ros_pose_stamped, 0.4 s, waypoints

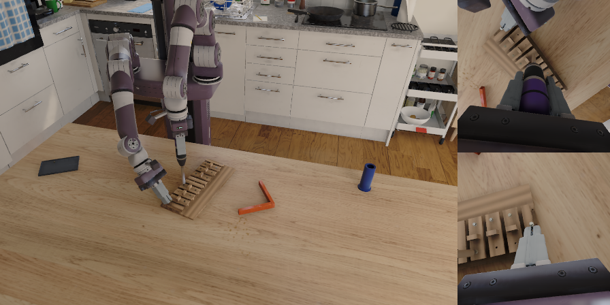R 578 184 38, 20 59 -78, 95 -32 0, 2. L 475 212 192, 0 0 -100, -89 -45 0, 35. Base. Camera 1397 602 876, -79 -19 -58, -23 97 0
right_pose: {position: {x: 0.5783, y: 0.1835, z: 0.0378}, orientation: {x: -0.768, y: -0.550, z: -0.267, w: 0.191}}
right_gripper: {position: 0.0017}
left_pose: {position: {x: 0.4750, y: 0.2116, z: 0.1922}, orientation: {x: 0.852, y: -0.523, z: -0.002, w: 0.000}}
left_gripper: {position: 0.0351}
base: {forward: 0.0000, left: 0.0000, turn_left: 0.000}

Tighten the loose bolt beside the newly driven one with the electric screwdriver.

right_pose: {position: {x: 0.5769, y: 0.1823, z: 0.0308}, orientation: {x: -0.769, y: -0.551, z: -0.263, w: 0.188}}
right_gripper: {position: 0.0000}
left_pose: {position: {x: 0.4777, y: 0.2117, z: 0.1875}, orientation: {x: 0.852, y: -0.523, z: 0.000, w: -0.001}}
left_gripper: {position: 0.0256}
base: {forward: 0.0000, left: -0.0001, turn_left: 0.000}
